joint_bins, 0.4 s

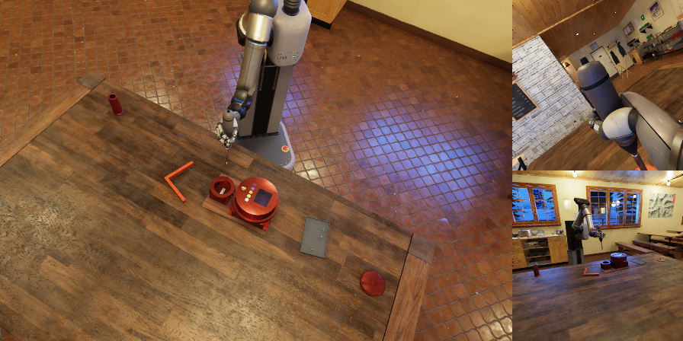R joints 147 1 -16 126 18 65 87, 555 -319 325, 99 11 -7, 11 -99 4, 0, tips 14 40 101, 18 46 104, 3 46 104, -11 44 103. Torso joints 750. Base. Camera 1157 -460 1168, -49 20 -85, 22 97 10

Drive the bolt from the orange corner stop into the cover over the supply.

104 98 178 111 208 157 109 0 128 128 128 128 128 128 128 128 128 128 128 128 128 128 128 128
